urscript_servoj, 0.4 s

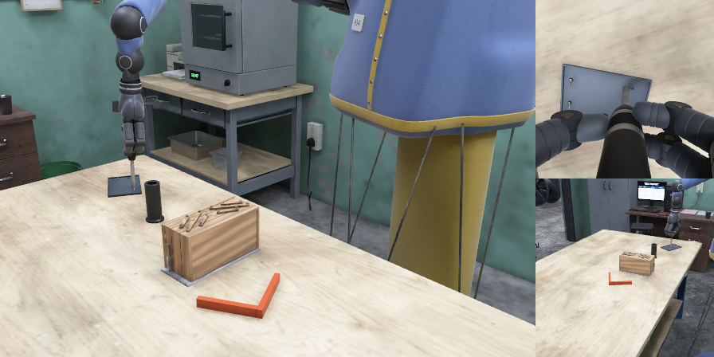R joints 106 50 -124 111 -66 -3 61, 711 -349 119, 7 -4 -100, 3 100 -4, 15, tips 0 -24 159, 15 16 158, -15 13 159. Torso joints 719. Base. Camera 939 1100 593, -39 -85 -37, -91 41 0
servoj([1.8539, 0.8668, -2.1701, 1.9446, -1.1494, -0.0509, 1.0581])
rq_move(229)
set_thumb([0.000, -0.024, 0.159])
set_index([0.015, 0.016, 0.158])
set_middle([-0.015, 0.013, 0.159])
set_torso([0.719])
set_base([0.000, 0.000, 0.0000])

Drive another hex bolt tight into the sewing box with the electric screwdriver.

servoj([1.8272, 0.8722, -2.1317, 1.9600, -1.1613, -0.0588, 0.8719])
rq_move(254)
set_thumb([0.000, -0.012, 0.154])
set_index([0.015, 0.005, 0.151])
set_middle([-0.015, 0.005, 0.156])
